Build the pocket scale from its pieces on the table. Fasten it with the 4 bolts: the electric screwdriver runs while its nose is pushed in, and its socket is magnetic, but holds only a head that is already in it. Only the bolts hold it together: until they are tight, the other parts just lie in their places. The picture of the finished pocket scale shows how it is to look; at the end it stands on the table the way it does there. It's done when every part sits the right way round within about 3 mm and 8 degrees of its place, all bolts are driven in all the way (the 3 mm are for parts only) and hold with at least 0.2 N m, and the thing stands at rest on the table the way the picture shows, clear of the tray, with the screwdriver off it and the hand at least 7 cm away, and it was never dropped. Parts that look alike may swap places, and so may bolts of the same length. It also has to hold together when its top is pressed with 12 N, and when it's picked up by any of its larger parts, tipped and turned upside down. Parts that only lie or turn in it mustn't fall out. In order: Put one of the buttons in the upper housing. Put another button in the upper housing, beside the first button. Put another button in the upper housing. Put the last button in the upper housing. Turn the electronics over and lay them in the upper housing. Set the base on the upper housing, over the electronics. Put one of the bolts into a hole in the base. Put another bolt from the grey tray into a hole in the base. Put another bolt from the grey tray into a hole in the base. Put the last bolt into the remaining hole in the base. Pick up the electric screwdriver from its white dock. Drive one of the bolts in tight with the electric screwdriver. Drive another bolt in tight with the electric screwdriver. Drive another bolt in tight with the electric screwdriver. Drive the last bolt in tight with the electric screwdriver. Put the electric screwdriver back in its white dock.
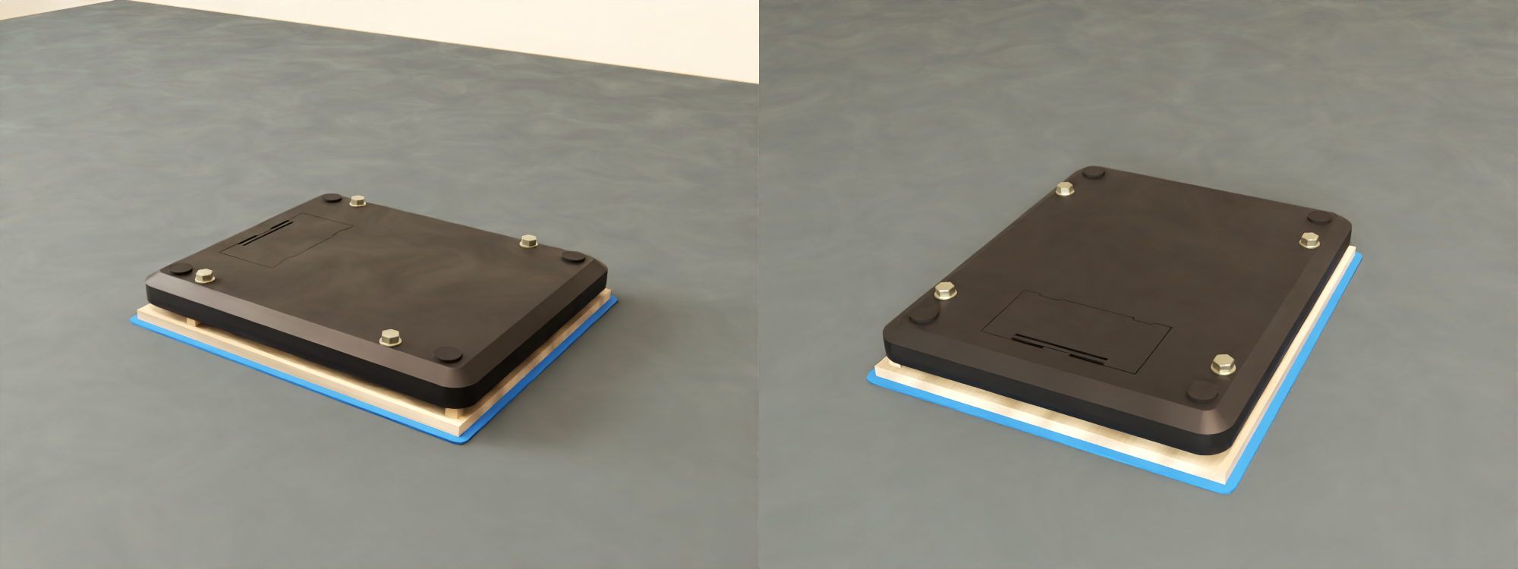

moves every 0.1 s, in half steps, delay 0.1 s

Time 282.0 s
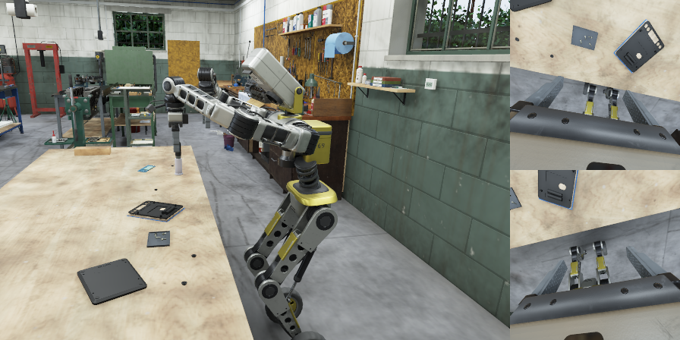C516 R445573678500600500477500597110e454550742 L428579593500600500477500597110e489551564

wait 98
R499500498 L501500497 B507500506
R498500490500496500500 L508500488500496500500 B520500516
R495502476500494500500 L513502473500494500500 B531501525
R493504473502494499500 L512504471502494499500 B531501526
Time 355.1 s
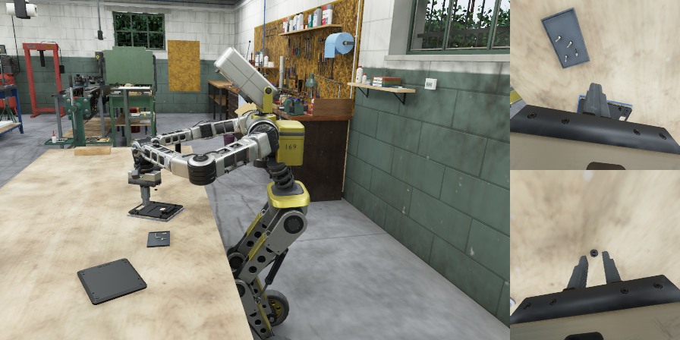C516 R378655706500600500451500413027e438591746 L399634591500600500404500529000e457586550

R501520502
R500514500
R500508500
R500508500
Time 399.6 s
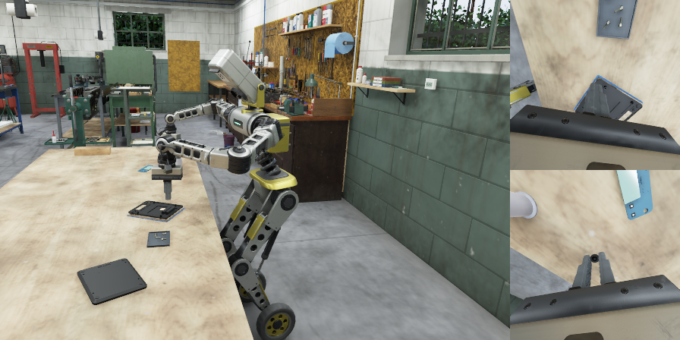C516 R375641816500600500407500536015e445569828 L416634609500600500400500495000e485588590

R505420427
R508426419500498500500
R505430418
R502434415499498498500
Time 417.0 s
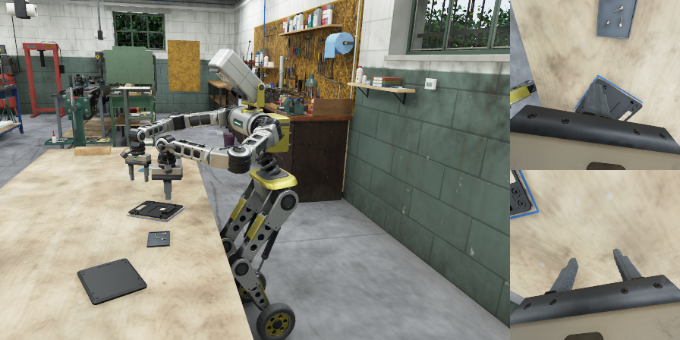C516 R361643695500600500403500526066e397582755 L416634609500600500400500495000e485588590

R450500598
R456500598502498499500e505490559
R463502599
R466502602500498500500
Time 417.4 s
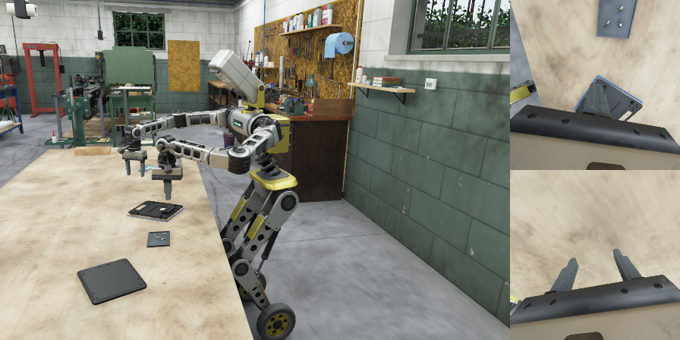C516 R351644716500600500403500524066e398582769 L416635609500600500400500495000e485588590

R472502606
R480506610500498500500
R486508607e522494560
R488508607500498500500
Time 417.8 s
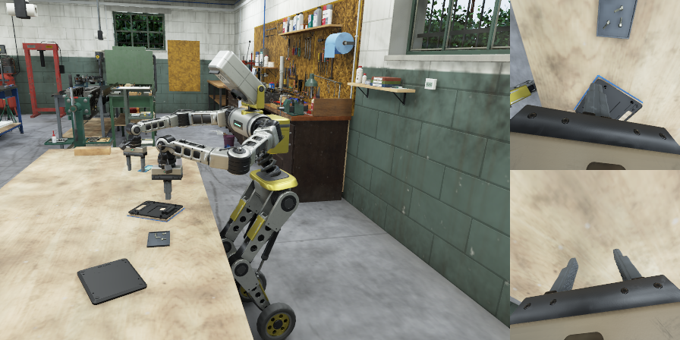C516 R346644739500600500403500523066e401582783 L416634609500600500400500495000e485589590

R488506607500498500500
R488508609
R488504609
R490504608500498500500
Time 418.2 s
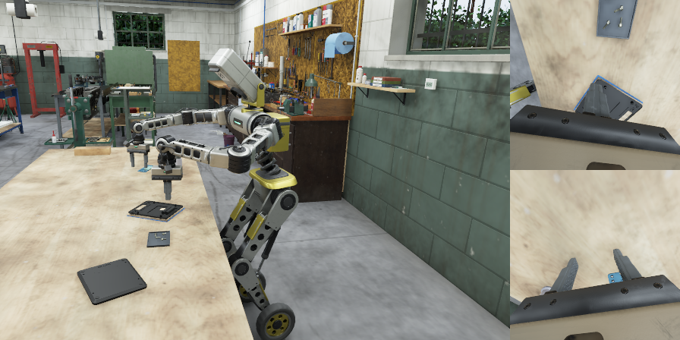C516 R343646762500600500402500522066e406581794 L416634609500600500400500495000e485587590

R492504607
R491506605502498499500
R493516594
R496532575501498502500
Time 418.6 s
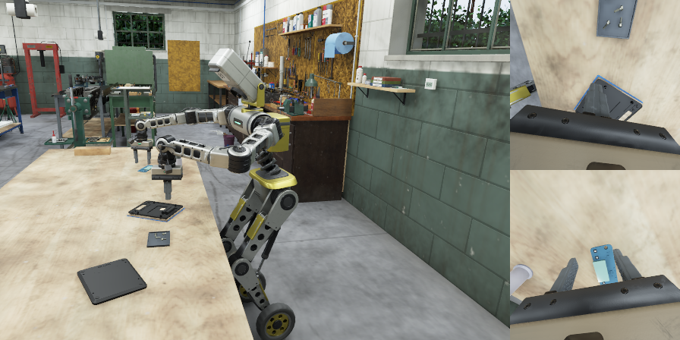C516 R342647782500600500402500521066e410581801 L416634609500600500400500495000e485587590

R498542548
R498542522
R498528505
R499512503
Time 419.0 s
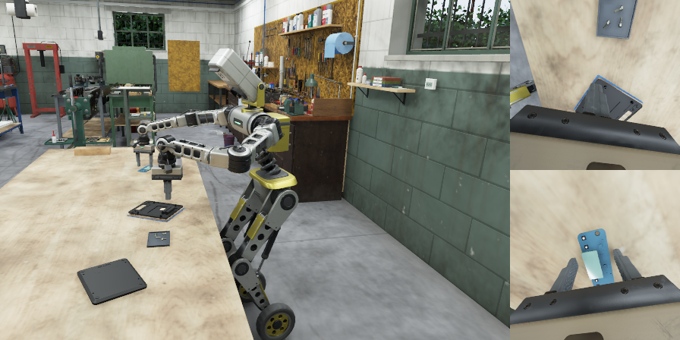C516 R341655793500600500402500520066e411584801 L416634609500600500400500495000e485587590

hold
hold
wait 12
R500506500
R498514501e493500492
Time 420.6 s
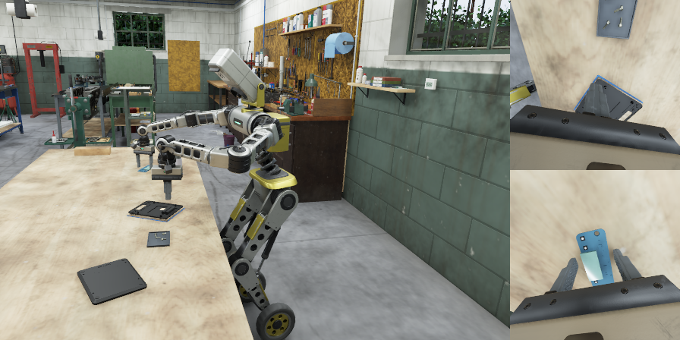C516 R341656794500600500402500520066e411585801 L416634609500600500400500495000e485587590

R498520501
R500518500500500500500
R503512501
R500504500
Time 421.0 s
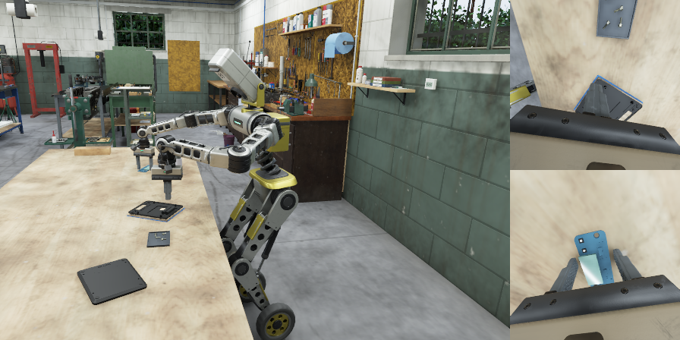C516 R341659794500600500402500520066e410585799 L416634609500600500400500495000e485587590

R500504500
hold
R500504500500500500480
hold
hold
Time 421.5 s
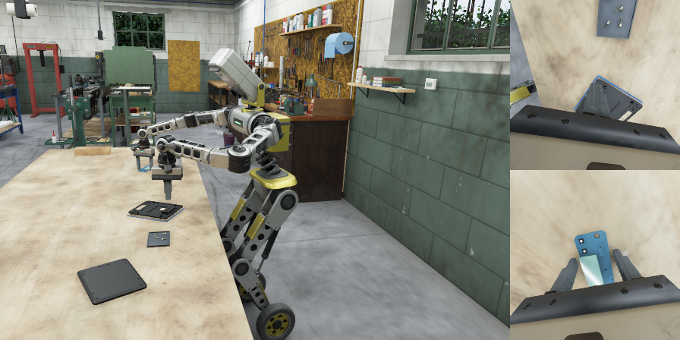C516 R341659794500600500402500520065e410586799 L416634609500600500400500495000e485587590

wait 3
R500502500500498500490
R500490500
R501476497
R501470497
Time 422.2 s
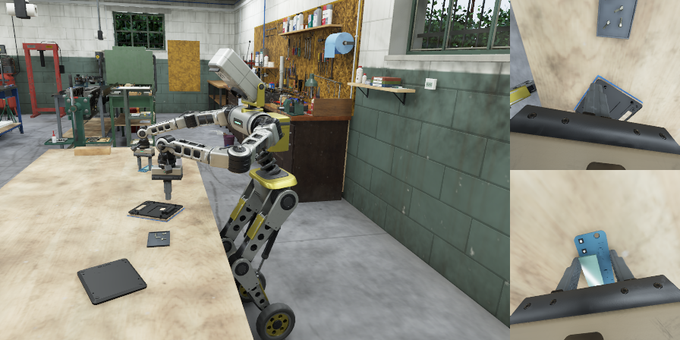C516 R341659794500600500402500519052e410585799 L416634609500600500400500495000e485587590

R500472500
R500484500
R500494500
hold
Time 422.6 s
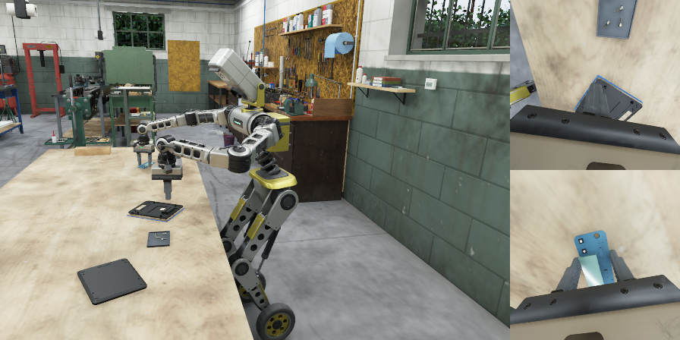C516 R341654793500600500402500519052e411583801 L416634609500600500400500495000e485587590

hold
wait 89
L500500500500500500540
R499486498506500504500 L500498500502500499540
R497464499517498510500 L501492502504498500540
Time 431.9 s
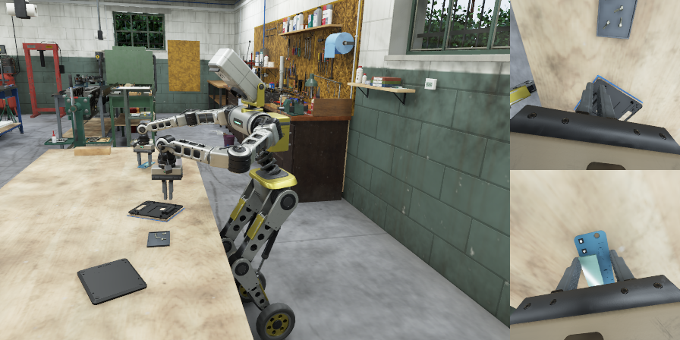C516 R341653793500600500402500519052e411583801 L416634609500600500400500495025e485587590

R492442486529492523500 L503486501505498502527
R489428461540484533500 L503482501507496501500
R484426440543480541500 L503480501510496503500
R480430424542478543500 L505476502512496502500
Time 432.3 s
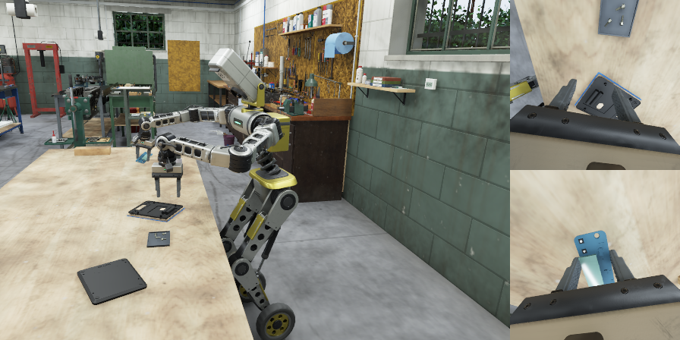C516 R339641788480595523403477508052e414579806 L416631609499600505400499493066e486587589

R478434416540476544500e483486481 L506472504512496502500
R479436411535474544500 L504468505514494503500
R482438408529472544500 L504466505516494502500
R488440403524470542500 L506466504516492502500
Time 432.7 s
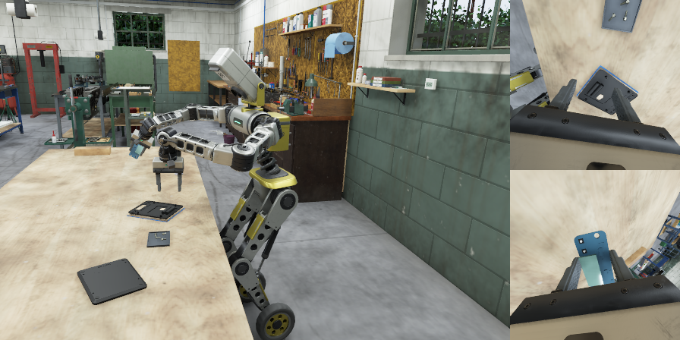C516 R335626770446574539416448482052e412576803 L417625610497599514401498489066e488585588

R489438399521468541500 L507464501517492504500
R489438399519466540500e478494468 L507462501517494504500
R493440399516464539500 L506462504517494504500
R500440399513464538500 L506464504517494504500
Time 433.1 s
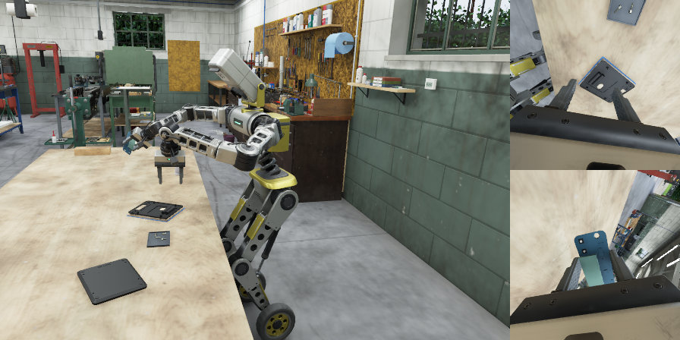C516 R332613749418548532443431455052e407575797 L419617611493596526401498484066e491584587

R505440396511464537500 L506462504517494504500
R506444394510464535500 L504464505517494504500
R508448393509464533500e484492466 L504462505517492504500
R514450393507462532500 L504462505517492504500
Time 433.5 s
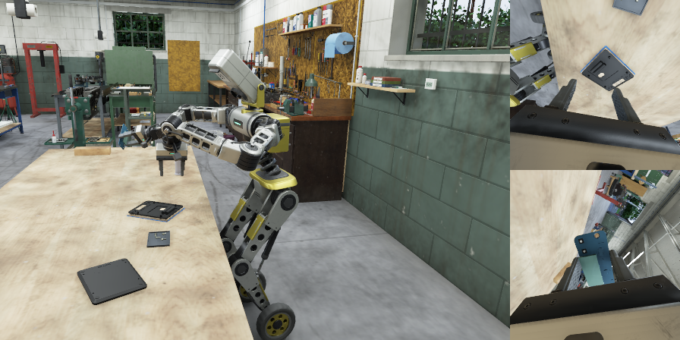C516 R333601726403522511476425438052e404575790 L420609611489592537402497479066e493584586

R523454393507462532500 L506462504517494504500
R531464392507462532500 L506464504517494504500
R541470390505460533500e487504462 L506462504517494504500
R550478391502460532500 L506464504517494504500e509498496
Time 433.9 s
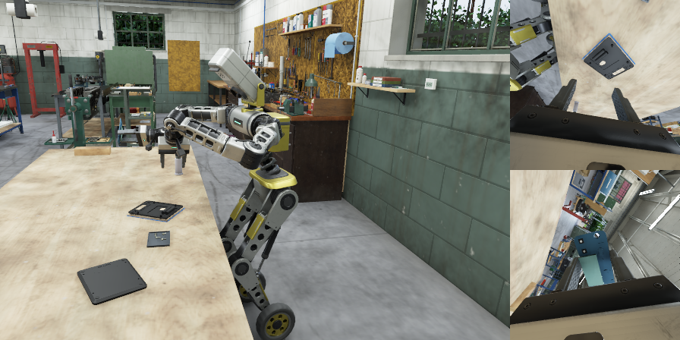C516 R339592703401499483512427433052e401575783 L421601612484587547404497473066e496582585

R557482397501462530500 L505464502517494504500
R563484401501462530500 L505460502518494506500
R567492405501462530500 L507464501519494503500
R570494407501462528500e493514455 L505460502517494504500
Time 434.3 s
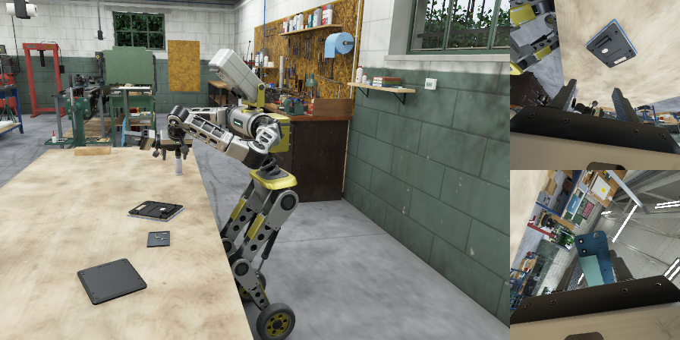C516 R352588681413478456547434441052e398576774 L422593613479579557405497469066e498581584

R575496409499462529500 L505460502517496504500e510496498
R577498408497462529500 L507460501517496504500
R580500411496462528500 L505464502517494504500
R582506416498462527500 L505472502515494505500
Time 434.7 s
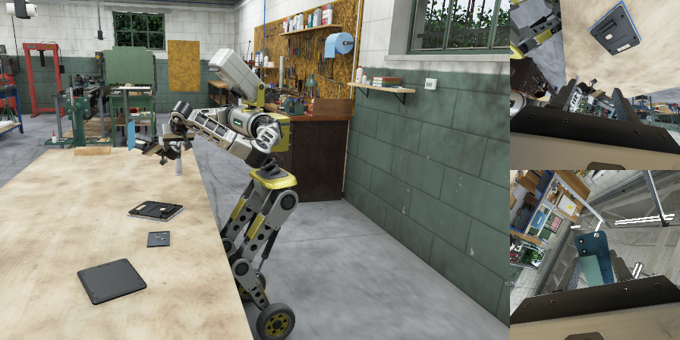C516 R368587661435460435574446459052e397579763 L424584613475571566406499465066e500580584

R586502419496462528500e502512443 L502474506515496505500
R588506421496462528500 L500482511512496504500
R589506422494460526500e509508432 L497492514510496503500
R591506426494460526500 L495502515507498501500
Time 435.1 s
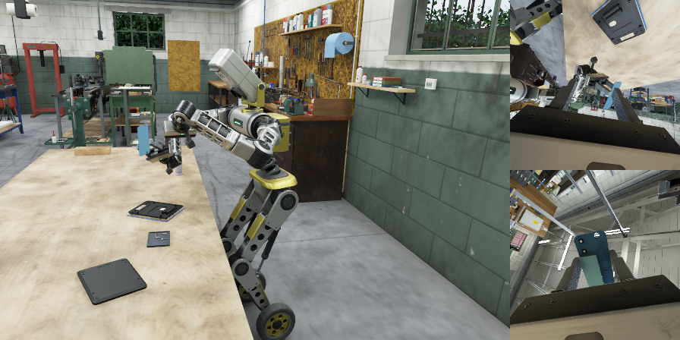C516 R386589644464448422591462483052e398583751 L424580615470564571408500462066e502581583

R596504428494460528500 L495506515
R601508430496458528500e521500424 L495510513
R598510434495458526500 L494510511501500502500
R593508438494460526500 L496510510
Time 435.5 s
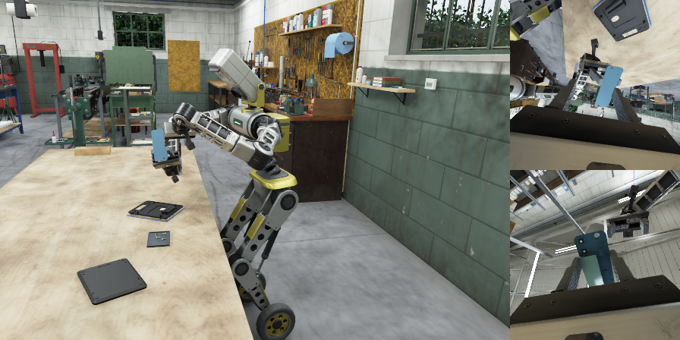C516 R407590628501441419597482514052e401584735 L423581618469562573408500461066e502582583

R575506452496468521500 L496510510
R555504466498478516500 L494508511502500499500
R531502481497488510500 L496508510
L497506508
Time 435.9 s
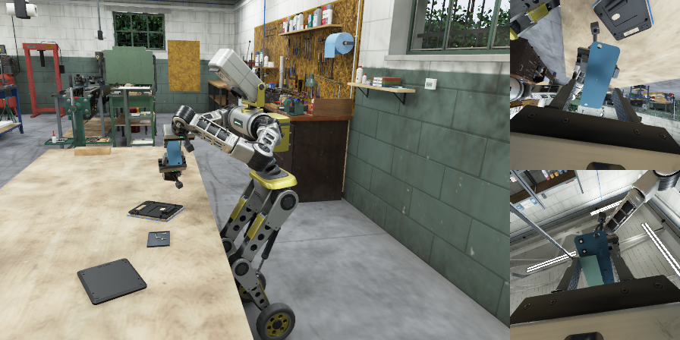C516 R421591619525440424594495534052e407585722 L422583620469561573408500461066e502583584

L500504504
hold
hold
hold
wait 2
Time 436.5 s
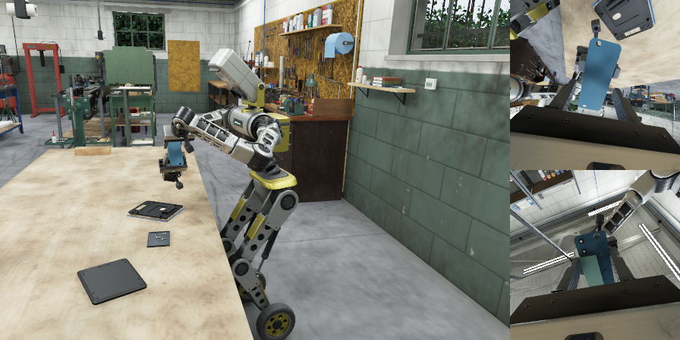C516 R422591618527440425593497536052e408585720 L422584621469561573408500461066e502584584

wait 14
L499500503
L496504506
L495508509
L496508510
L496508510501500502500
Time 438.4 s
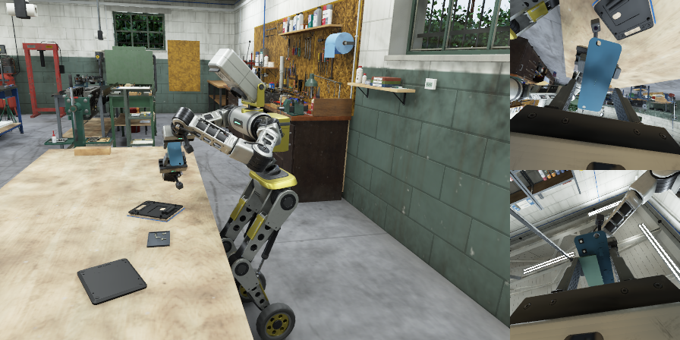C516 R422591619527440425593497536052e408585720 L421584622469561573408500461066e502584584

L496508510
L495506509
hold
hold
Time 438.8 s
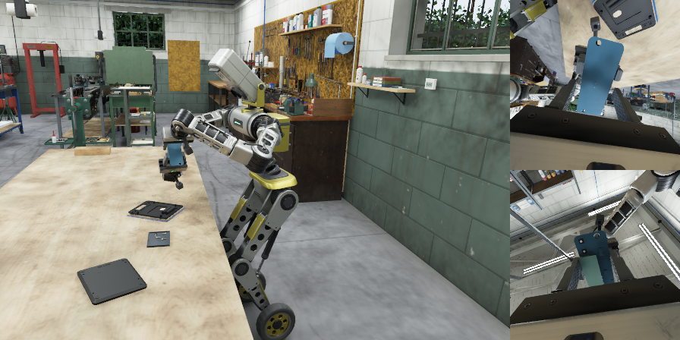C516 R422591619527440425593497536052e408585720 L420586624469560573408500461066e502585584

L500500500500500500478
hold
hold
hold
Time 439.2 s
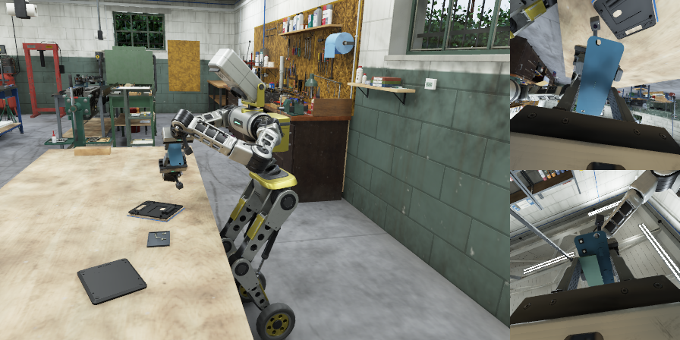C516 R422591619527440425593497536052e408585720 L420586624469560573408500461052e501585584

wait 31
R500500500500498500514
hold
R500500500500500500500
hold
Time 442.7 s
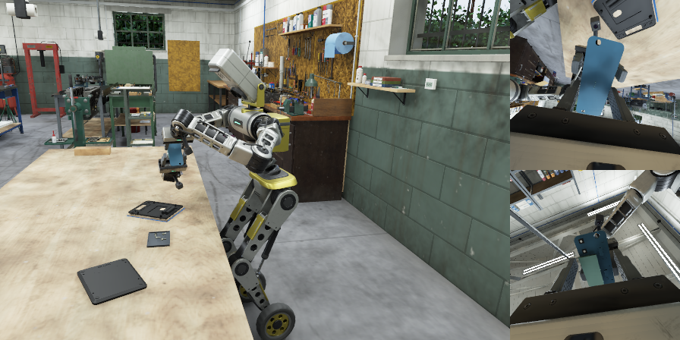C516 R422591619527440425593497536066e408585720 L420586624469560573408500461052e501585584

hold
R500500500
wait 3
R500502504
R497506510 L503498497
R494514518 L505494491
R483516518503504497500 L504492490
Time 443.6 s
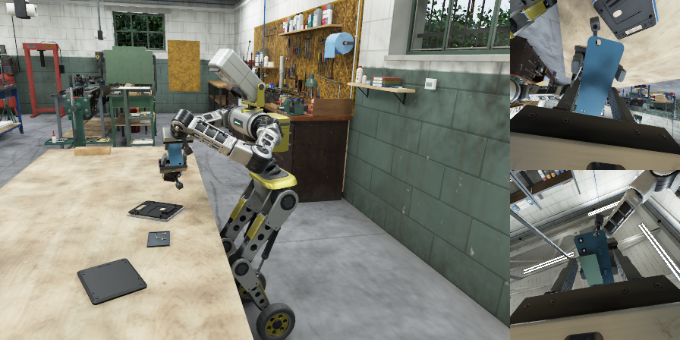C516 R422592619527440425593497536066e408585721 L420586624469560574408500461052e502585584

R461510510506510489500e490498517 L502494495
R432504502511518478500
R406502502515528468500
R388504505519534462500 L498498496497502499500
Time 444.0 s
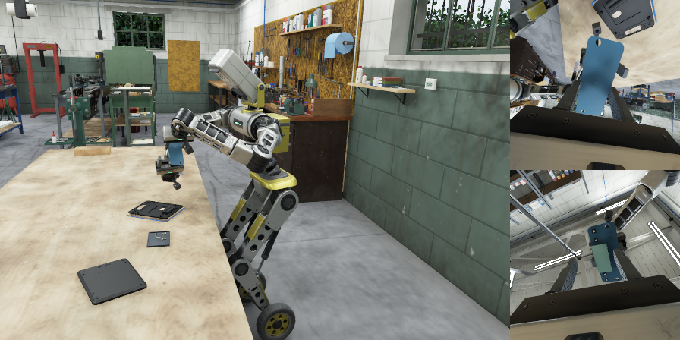C516 R416594622520441422595491531066e406586725 L421585623469560573408500461052e502585584

R382506507520534459500e483492537 L497500488493504499500
R380510513520534455500 L489510489487506501500
R379516521519534451500 L475528502486506502500
R381522531517534447500e486490540 L462544513483508501500
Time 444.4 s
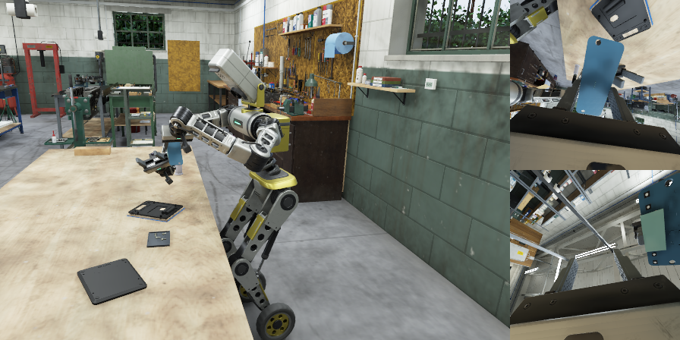C516 R392595623485452414592461505066e402585733 L420585621470563572407499463052e499584584

R386524543518534443500 L454552521480508499500
R395524554515534437500 L456556525478510500500
R406528567511536433500e487470547 L456558525478512500500
R418528579505538429500 L458558524478512498500
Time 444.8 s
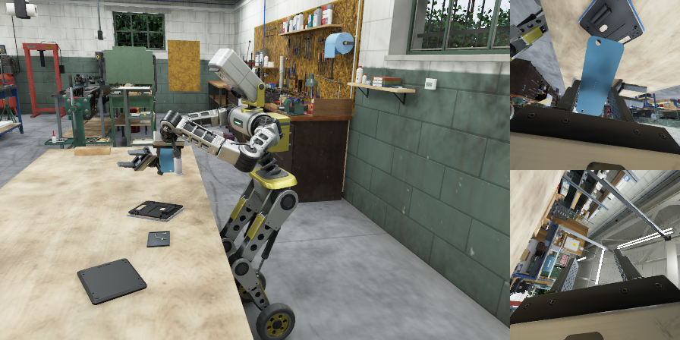C516 R365600632445481419562426475066e399582743 L411596625475573564405493471052e490585587

R432528593501540424500e491452551 L460558523476512499500
R451530607500542420500 L462558524476514499500
R471530614498546421500 L463558526476516499500
R492538613498548421500 L462562524473518498500
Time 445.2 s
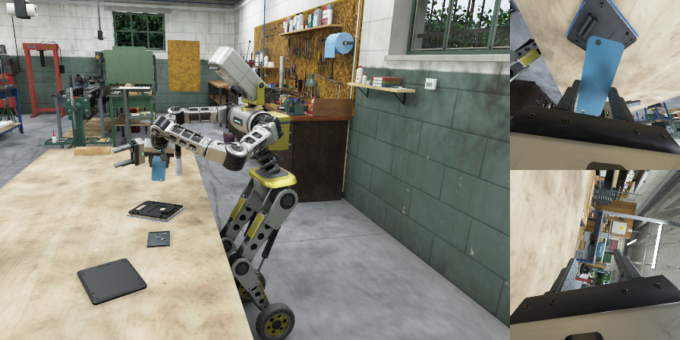C516 R350605651424520438506407463066e397572754 L402608630482583552402490482052e480585592

R514530613501548424500e505456550 L462558522473518498500
R537526610505546429500 L462558522472518496500e444502538
R556524605507544432500 L462558524471520497500
R568522597510538435500 L463552526470522500500
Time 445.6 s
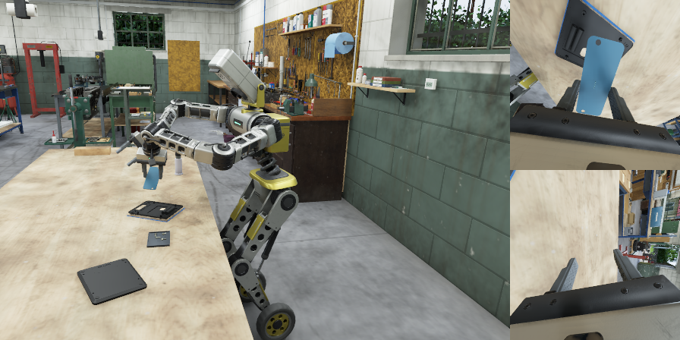C516 R352612675430562464445421472066e397565766 L394622635491592537400491497052e468587600

R577522594514532438500e508482540 L463556526471522497500
R586522584515528442500 L464556523471522497500
R596520575517522446500 L468556522471522499500
R599520567517516447500 L475554519476518499500
